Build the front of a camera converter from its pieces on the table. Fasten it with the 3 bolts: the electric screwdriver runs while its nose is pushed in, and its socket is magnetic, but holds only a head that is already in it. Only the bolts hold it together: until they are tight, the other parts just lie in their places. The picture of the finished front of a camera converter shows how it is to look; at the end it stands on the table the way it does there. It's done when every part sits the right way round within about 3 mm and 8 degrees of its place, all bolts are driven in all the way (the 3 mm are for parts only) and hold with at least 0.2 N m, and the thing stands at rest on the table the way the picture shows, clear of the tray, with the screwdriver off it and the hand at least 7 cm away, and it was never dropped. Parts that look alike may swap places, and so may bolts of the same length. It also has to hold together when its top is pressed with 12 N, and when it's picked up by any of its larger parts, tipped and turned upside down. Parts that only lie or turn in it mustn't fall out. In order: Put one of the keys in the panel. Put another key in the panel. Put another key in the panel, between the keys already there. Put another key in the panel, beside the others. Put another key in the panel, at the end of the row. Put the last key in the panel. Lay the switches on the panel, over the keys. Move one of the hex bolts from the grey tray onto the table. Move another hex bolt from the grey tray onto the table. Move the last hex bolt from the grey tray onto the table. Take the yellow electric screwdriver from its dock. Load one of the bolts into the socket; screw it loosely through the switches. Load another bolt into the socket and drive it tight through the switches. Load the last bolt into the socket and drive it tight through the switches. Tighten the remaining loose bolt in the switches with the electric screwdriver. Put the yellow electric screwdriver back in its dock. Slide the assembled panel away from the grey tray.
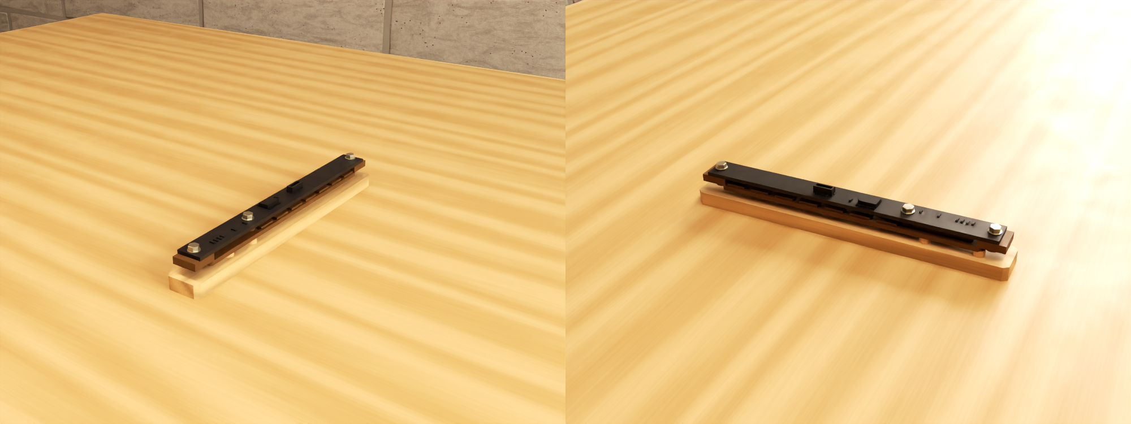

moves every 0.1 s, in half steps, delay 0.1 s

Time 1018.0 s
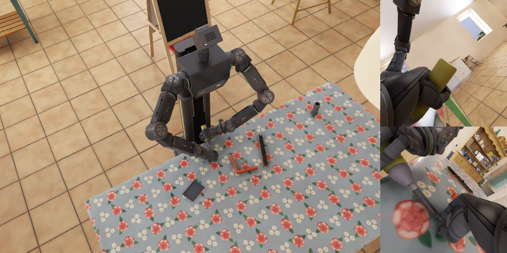C553 R508939514511599503597489521000t514533589i516541590m505538553r491536547l481535543e433842501 L489934553435575487571566524000t514464601i518459605m505464601r490462603l477460590e592882592

L502500498
hold
R498512504 L502500498
hold
hold
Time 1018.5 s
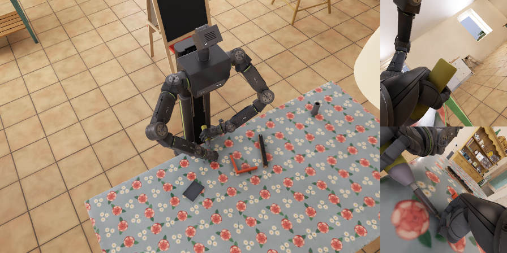C553 R508939514511599503597489521000t514533589i516542590m505538553r491536547l481535543e433842501 L489934553435575487571566524000t514464601i518459605m505464601r490462603l477460590e592882592

Ll498502500
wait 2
Ll499503499
L502498498
L502498496
L500498494
L500498492
hold
L502498494
L504498494
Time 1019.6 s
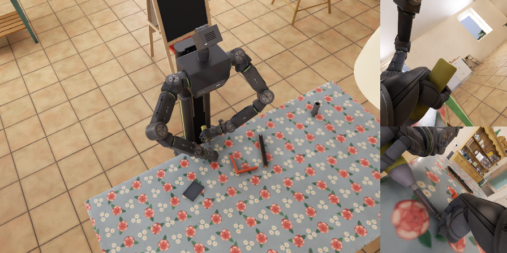C553 R508939514511599503597489521000t514533589i516542590m505538553r491536547l481535543e433842501 L489934552435575487571566524000t514464601i518459605m505464601r490462603l477460590e592882592

L502498496
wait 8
R498510504 L502500500
R498506504 L502500502
R498504504 L502498504
R498498504 L502496504
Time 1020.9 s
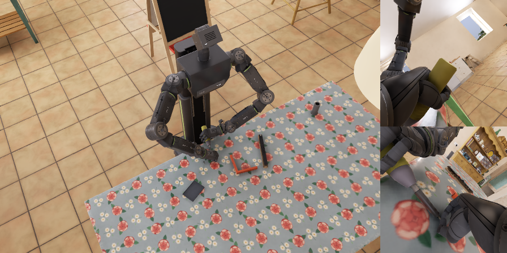C553 R508939513510599503597489521000t514533589i516542590m505538553r491536547l481535543e433842501 L489934552435575487571566524000t514464601i518459605m505464601r490462603l477460590e592882592

R498494504 L500496504
R498488504 L500494506
R498482504 L498492508
R500480504 L498488512
R500480502 L495484518
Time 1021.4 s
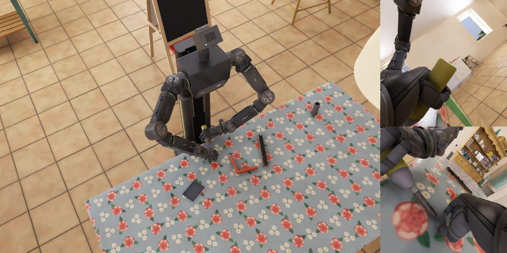C553 R508937514510599503597489521000t514534590i516542591m505538553r491536547l481535543e432840501 L489933553435575487571566524000t514464601i518459605m505464601r490462603l477460590e592881592

R500484502 L495478522
R500486502 L495470524
R500490502 L495466524
L495468522
R500496504 L497474518
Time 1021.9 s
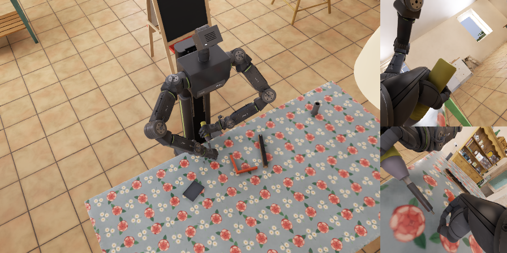C553 R508934514510599503597489521000t514534590i516542591m505538553r491536547l481535543e432837500 L488928557435575487571566524000t514464601i518459605m505464601r490462603l477460590e595880593

hold
hold
hold
L500498502
hold
hold
hold
hold
hold
hold
hold
hold
hold
Ll499503499
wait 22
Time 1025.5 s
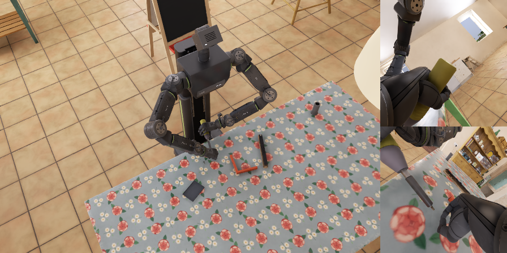C553 R507933514510599503597489521000t514534590i516542591m505538553r491536547l481535543e432837500 L488926559435575488571566524000t514464601i518459605m505464601r490462603l477460590e596880594

hold
hold
hold
hold
hold
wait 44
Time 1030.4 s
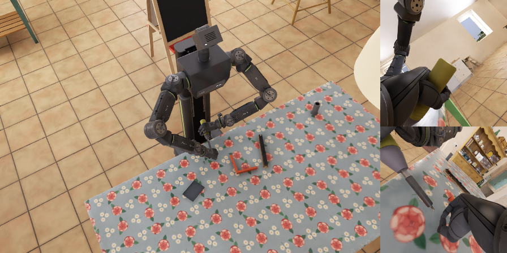C553 R507933514510599503597489521000t514534590i516542591m505538553r491536547l481535543e432837500 L488926559435575488571566524000t514464601i518459605m505464601r490462603l477460590e596880594

hold
hold
hold
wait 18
Re496504502
Re494506502
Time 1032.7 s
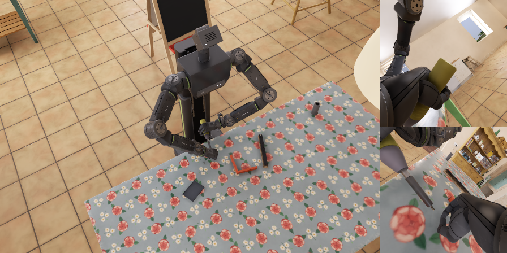C553 R507933514510599503597489521000t514534590i516542591m505538553r491536547l481535543e432837500 L488926559435575488571566524000t514464601i518459605m505464601r490462603l477460590e596880594

Re492508504
Re486514506
Re476526511
R502498502e457544521 Le502498494
Re441558532
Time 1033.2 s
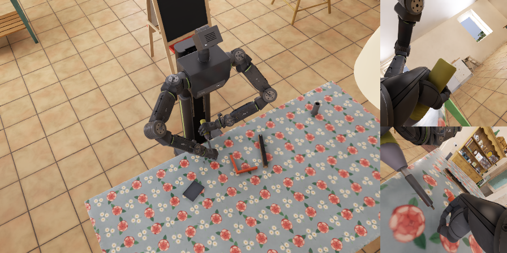C553 R508935513511599502597489520000t514534590i516542591m505538553r491536547l481535543e432838501 L488926559435575487571566524000t514464601i518459605m505464601r490462603l477460590e596880594

Re433566542
Re436576546
Re451568542
R498496502e463554537
R500484500
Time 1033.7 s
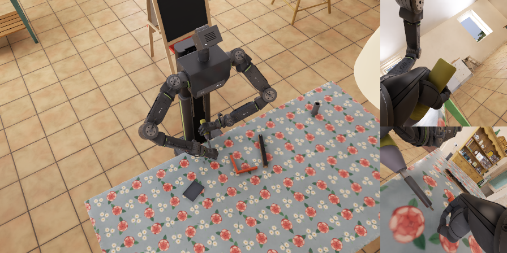C553 R508933514510599503597489521000t514534590i516542591m505538553r491536547l481535543e420851508 L488926559435575488571566524000t514464601i518459605m505464601r490462603l477460590e596879594

R500466498
R498442494
R491426484
R477428463500500502500
R464436439 L502496502
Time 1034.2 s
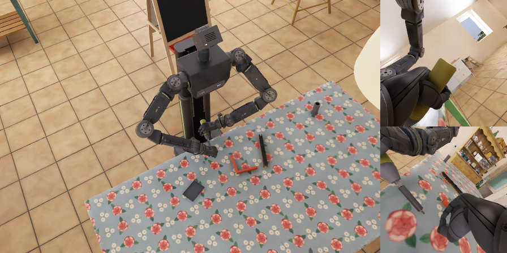C553 R506923511510599503597489521000t514534590i516542591m505538553r491536547l481535543e414851512 L488926559435575488571566524000t514464601i518459605m505464601r490462603l477460590e596879594

R457446421500500504500 L508492496502498502500
R451450412 L518486489506494504500
R449454410498500504500 L533474479510490508500
R449456410498500504500 L549462470514486514500
R449458412498500504500 L563452458519482519500
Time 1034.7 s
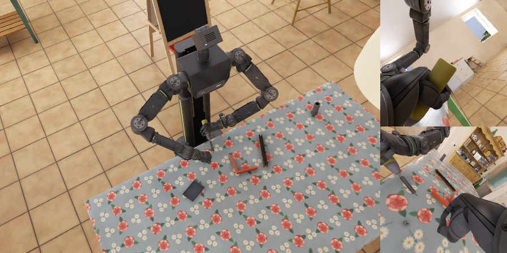C553 R496912493508600502597492521000t514534590i516542591m505538553r491536547l481535543e408844514 L491923556432573488568567530000t514464601i518459605m505464601r490462603l477460590e598878595

R453462416498500504500 L574446448523478523500
R460468431 L580440447525476525500
R468474445 L586438445525476525500
R479480463 L588438447525476525500
R487488478 L588440447525474525500
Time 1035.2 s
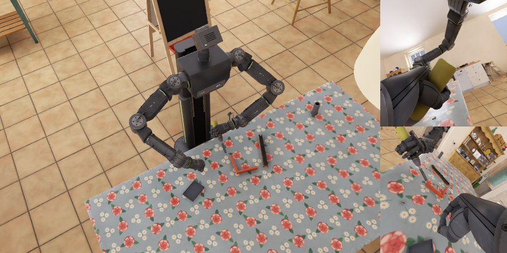C553 R486904477506600502598494521000t514534590i516542591m505538553r491536547l481535543e407842514 L508910544422562489548570553000t514464601i518459605m505464601r490462603l477460590e606871600

R494494492500500502500 L586442449525474525500
L586446449525474525500
R500496502 L586450447525476525500
L586452443525476525500
L586454441525476525500
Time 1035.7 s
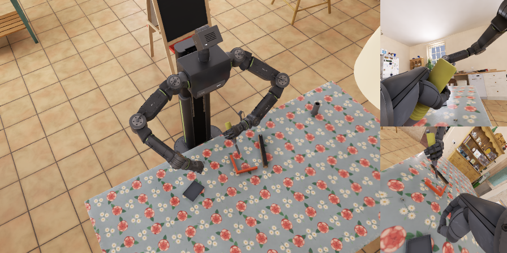C553 R485903475506600502598494521000t514534590i516542591m505538553r491536547l481535543e407841514 L525899533415550485526565572000t514464601i518459605m505464601r490462603l477460590e613863605

L590458441525474525500
L592462441525474525500
L594466441525474525500
L594472441525474525500
L594474441525474525500
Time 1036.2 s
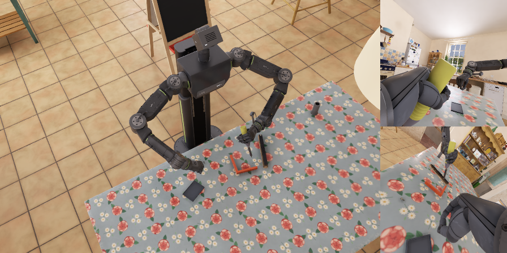C553 R485903474505600501598494521000t514534590i516542591m505538553r491536547l481535543e407841514 L547889517409535476496549587000t514464601i518459605m505464601r490462603l477460590e616856606

L594478439525474523500
L594480439525474523500e503472480
L592482439527474523500
L588486441525474523500
L576498446523478521500l500503499
